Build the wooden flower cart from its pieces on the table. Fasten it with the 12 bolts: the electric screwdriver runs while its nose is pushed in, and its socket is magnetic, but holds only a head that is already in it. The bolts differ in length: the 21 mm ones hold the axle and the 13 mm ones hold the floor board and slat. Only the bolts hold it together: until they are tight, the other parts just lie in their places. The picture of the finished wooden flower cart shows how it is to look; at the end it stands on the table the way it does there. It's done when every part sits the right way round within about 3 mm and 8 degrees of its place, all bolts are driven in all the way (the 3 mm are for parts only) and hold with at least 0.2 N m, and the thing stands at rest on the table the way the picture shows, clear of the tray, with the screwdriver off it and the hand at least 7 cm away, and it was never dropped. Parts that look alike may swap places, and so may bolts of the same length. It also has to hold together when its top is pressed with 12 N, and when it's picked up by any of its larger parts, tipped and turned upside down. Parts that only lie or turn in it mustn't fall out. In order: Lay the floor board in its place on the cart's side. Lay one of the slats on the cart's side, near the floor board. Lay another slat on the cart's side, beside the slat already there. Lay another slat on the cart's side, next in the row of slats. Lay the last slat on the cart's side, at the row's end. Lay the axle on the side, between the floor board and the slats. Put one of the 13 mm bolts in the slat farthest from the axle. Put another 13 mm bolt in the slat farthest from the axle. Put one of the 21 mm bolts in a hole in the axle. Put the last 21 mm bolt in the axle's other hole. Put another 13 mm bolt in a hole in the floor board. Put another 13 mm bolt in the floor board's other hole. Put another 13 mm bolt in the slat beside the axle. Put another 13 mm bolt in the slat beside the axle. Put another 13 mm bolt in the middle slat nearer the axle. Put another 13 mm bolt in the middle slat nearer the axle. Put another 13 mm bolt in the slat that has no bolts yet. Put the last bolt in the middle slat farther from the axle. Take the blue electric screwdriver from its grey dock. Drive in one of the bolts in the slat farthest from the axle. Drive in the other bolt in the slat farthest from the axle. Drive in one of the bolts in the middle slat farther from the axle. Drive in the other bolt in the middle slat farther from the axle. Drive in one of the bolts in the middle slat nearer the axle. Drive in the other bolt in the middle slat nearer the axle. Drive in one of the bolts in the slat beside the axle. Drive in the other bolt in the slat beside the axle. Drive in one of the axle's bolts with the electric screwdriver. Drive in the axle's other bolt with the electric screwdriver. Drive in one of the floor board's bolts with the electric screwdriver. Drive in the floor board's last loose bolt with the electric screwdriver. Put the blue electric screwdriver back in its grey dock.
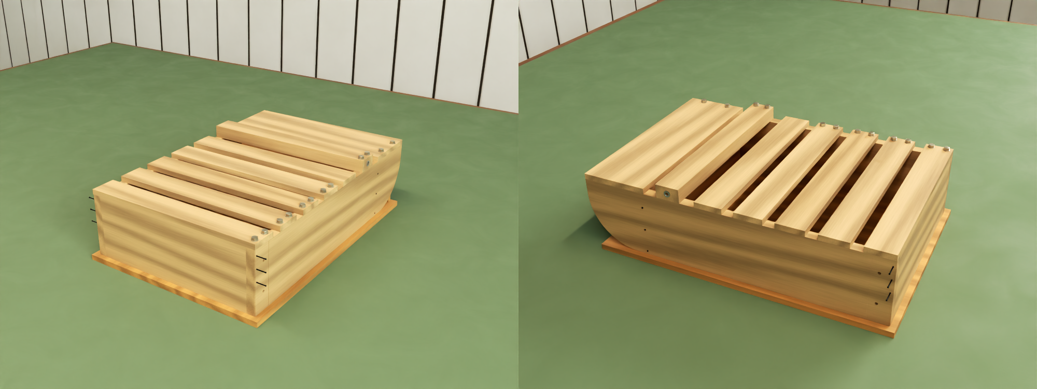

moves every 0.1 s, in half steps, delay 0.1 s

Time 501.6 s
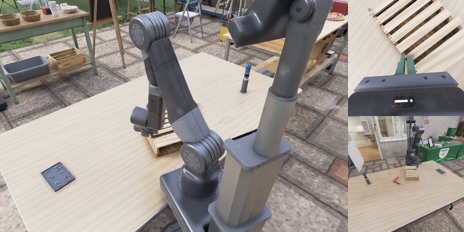C537 R469697473507585552599502484006e480558437

hold
hold
hold
hold
hold
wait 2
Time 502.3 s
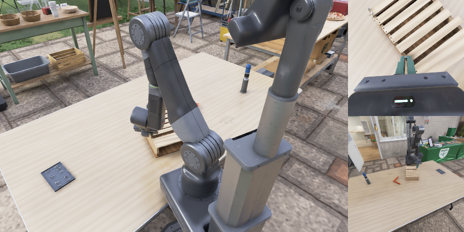C537 R469697473507585552599502484006e480558437

hold
hold
hold
hold
hold
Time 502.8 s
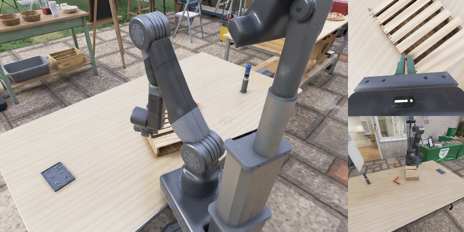C537 R469697473507585552599502484006e480558437

hold
hold
hold
hold
hold
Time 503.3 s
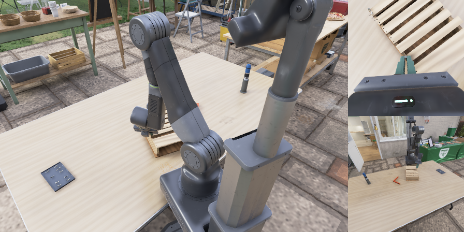C537 R469697473507585552599502484006e480558437

hold
hold
hold
hold
hold
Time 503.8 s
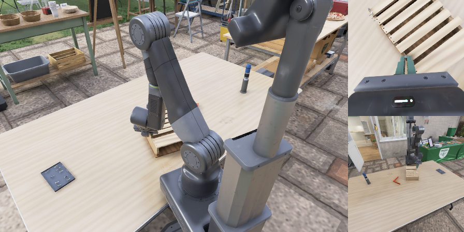C537 R469697473507585552599502484006e480558437

hold
hold
hold
hold
hold
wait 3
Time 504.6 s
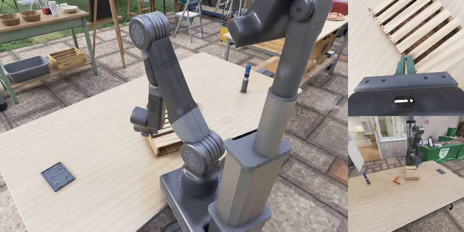C537 R469697473507585552599502484006e480558437

hold
hold
hold
hold
hold
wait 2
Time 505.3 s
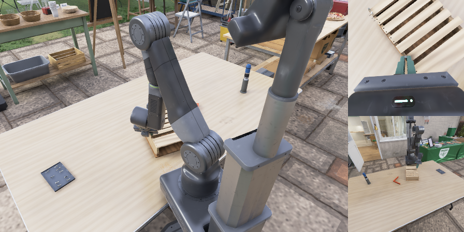C537 R469697473507585552599502484006e480558437

hold
hold
hold
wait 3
R502500499500500500514
R502500499500500500504
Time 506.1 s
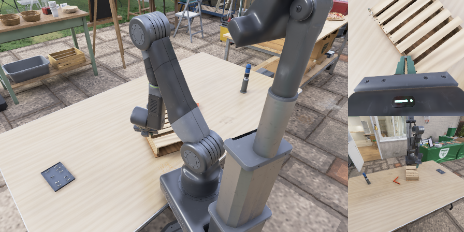C537 R469697473507585552599502484006e480558437

hold
hold
R500498500
R500494500
R499488498
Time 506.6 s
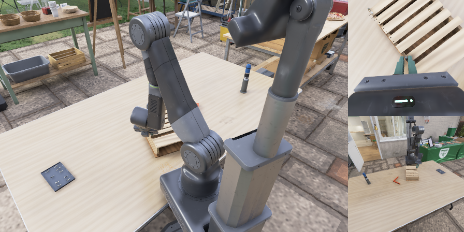C537 R469697473507585552599502484010e480558436

R492482496496502501500
R482476493491504502500
R467474490487504502500
R459476486482506503500
R452480483481506504500
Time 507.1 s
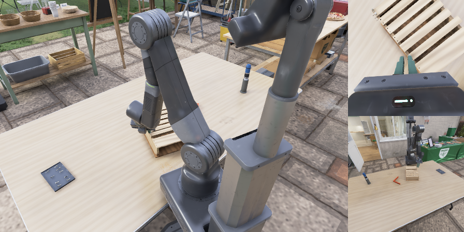C537 R465693472507588547598502482010e481554428

R446486481479508506500
R441490482478508504500
R433494481474508505500
R422498476468510507500
R414502472464510509500
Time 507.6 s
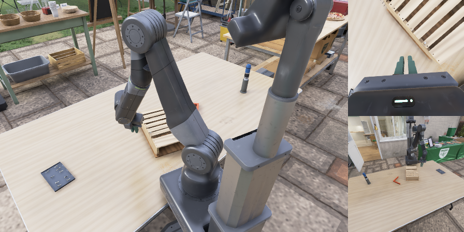C537 R450689467505596528597502475010e478553419

R410504470466510511500
R410506470466512511500
R411506472466512511500
R412508474465510514500
R413510475465512514500
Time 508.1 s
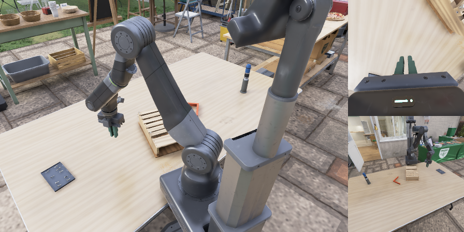C537 R423690458496600494594501465010e467561423

R415514477466512515500
R418516477466512515500
R418518474466512515500
R417522473469512516500
R417524473469512516500
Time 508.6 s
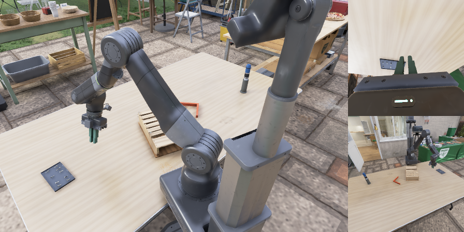C537 R401694452483593467590501456010e458570430

R419524476468512517500
R423528478467512520500
R426532478469512519500
R431536482470512517500
R441540485475512517500
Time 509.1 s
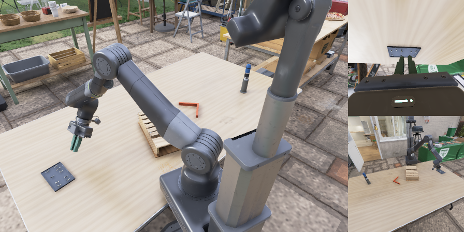C537 R379701445466576445585500448010e447585437

R456540491480510513500
R471534492484508509500
R484526495490504507500
R495518496
R500510500
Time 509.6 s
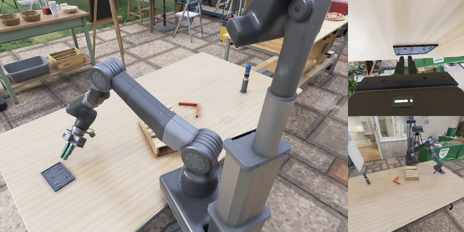C537 R366711441454562436581500442010e440601443

R503504500
hold
hold
hold
hold
